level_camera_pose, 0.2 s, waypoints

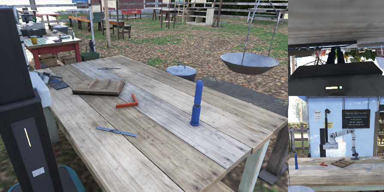R -645 556 1402, 63 47 62, -71 1 70, 6. Base. Camera 578, 0 44 90, 100 0 0
R339639600563547562429501570006 B500500500

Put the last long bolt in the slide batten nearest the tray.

R340635600566547559432503573000
